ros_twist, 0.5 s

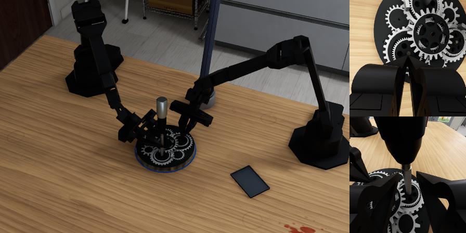R 341 -9 88, 9 88 -46, 99 -5 10, 30. L 241 24 43, 37 -16 -92, -4 -99 16, 0. Camera 1323 502 1231, -66 -31 -68, -41 91 -1

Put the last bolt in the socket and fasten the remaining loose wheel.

right_twist: {linear: {x: 0.001, y: -0.006, z: -0.005}, angular: {x: 0.01, y: 0.03, z: -0.44}}
right_gripper: {position: 0.002}
left_twist: {linear: {x: 0.000, y: 0.000, z: 0.000}, angular: {x: 0.00, y: 0.00, z: 0.00}}
left_gripper: {position: 0.000}
